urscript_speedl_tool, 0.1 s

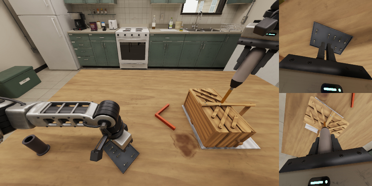R 357 145 316, 9 99 9, -69 0 72, 36. L -76 431 185, 7 100 0, -81 6 58, 7. Base. Camera 486, 0 62 78, 100 0 0

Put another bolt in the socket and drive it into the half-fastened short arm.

speedl(in_tool([0.000, 0.000, 0.000, 0.00, 0.00, 0.00]), a=5) # right
rq_move(195) # right
speedl(in_tool([0.024, 0.010, 0.062, -0.13, 0.12, 0.29]), a=5) # left
rq_move(235) # left
set_base([0.000, 0.000, 0.00])
